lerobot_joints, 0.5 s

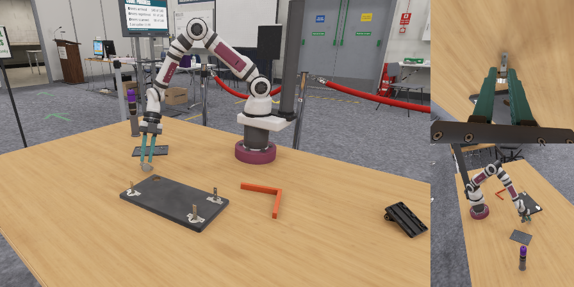R joints 50 43 107 42 36 -165, 351 -266 799, 40 14 -90, -81 51 -28, 17. Camera 907 503 1232, -73 -57 -38, -62 79 0
{"j1.pos": 49.9, "j2.pos": 43.4, "j3.pos": 106.9, "j4.pos": 42.5, "j5.pos": 35.5, "j6.pos": -165.0, "grip.pos": 21}

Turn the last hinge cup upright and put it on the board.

{"j1.pos": 49.9, "j2.pos": 44.4, "j3.pos": 106.9, "j4.pos": 44.2, "j5.pos": 34.2, "j6.pos": -166.3, "grip.pos": 21}
